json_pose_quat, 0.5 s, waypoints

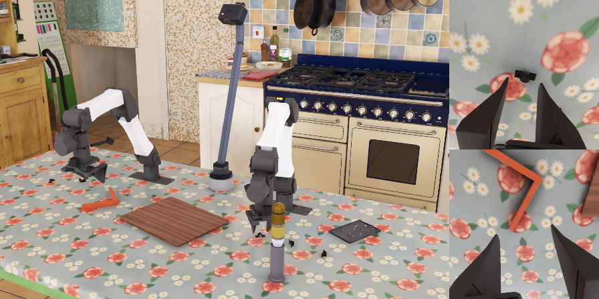R 398 -294 880, -9 -1 -100, -2 100 -1, 75. L 315 325 789, 4 3 -100, -64 77 0, 44. Camera 1764 1012 1600, -83 -47 -32, -49 87 -1
{"right": {"position": [0.398, -0.294, 0.880], "rotation": [0.043, 0.012, -0.999, 0.003], "gripper": 0.075}, "left": {"position": [0.315, 0.325, 0.789], "rotation": [0.023, -0.341, 0.940, 0.006], "gripper": 0.044}}

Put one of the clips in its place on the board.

{"left": {"position": [0.310, 0.322, 0.775], "rotation": [0.029, -0.332, 0.943, -0.002]}}
